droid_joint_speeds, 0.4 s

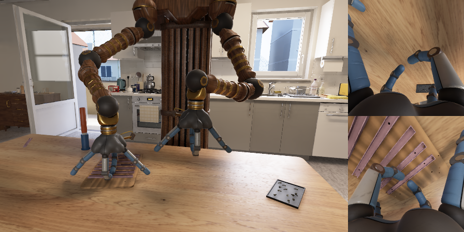R joints 32 61 -108 71 65 -65 34, 711 -161 12, 3 0 -100, 97 26 3, 17, tips 0 -18 163, 146 0 158, 0 18 163, -146 0 157. L joints 47 36 -81 97 36 -101 55, 628 159 110, 0 0 -100, -97 -26 0, 19, tips 0 19 163, 146 0 157, 0 -19 163, -140 0 163. Torso joints 492. Base. Camera 1362 241 408, -96 -21 -20, -22 98 1

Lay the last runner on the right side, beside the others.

[0.17, 0.07, 0.01, 0.22, -0.01, -0.12, 0.09, 0.92, 0.000, 0.004, -0.001, 0.000, 0.000, 0.000, 0.000, 0.000, 0.000, 0.000, 0.000, 0.000, 0.00, 0.00, 0.00, 0.00, 0.00, 0.00, 0.00, 0.91, 0.000, 0.000, 0.000, 0.000, 0.000, 0.000, 0.000, 0.000, 0.000, 0.000, 0.000, 0.000, 0.000, 0.000, 0.000, 0.000]
